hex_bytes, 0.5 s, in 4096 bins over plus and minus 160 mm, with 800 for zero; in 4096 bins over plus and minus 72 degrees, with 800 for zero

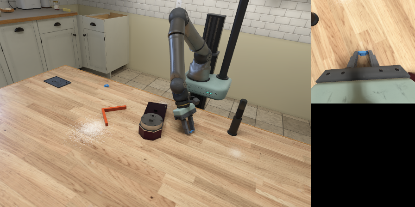R 215 601 738, 34 87 -36, -72 -1 -69, 33. Base. Camera 617, 4 53 85, 100 -8 0

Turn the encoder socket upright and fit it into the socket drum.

8248007D180778E804CC0800800800
